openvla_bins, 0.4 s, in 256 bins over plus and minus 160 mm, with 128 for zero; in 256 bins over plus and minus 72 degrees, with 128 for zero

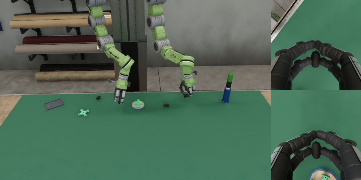R -111 67 1535, -23 92 33, -15 -37 92, 0, tips 18 -3 145, 18 7 146, -18 15 146, -18 -15 146. L 345 21 1591, 16 72 67, 64 44 -63, 0, tips 18 3 146, 18 -7 146, -18 -14 146, -18 14 145. Base. Camera 963, -3 -83 -55

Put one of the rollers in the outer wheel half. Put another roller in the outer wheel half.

170 125 132 110 95 103 0 128 128 128 128 128 128 128 128 128 128 128 128 62 133 124 130 126 134 0 128 128 128 128 128 128 128 128 128 128 128 128 128 128 128
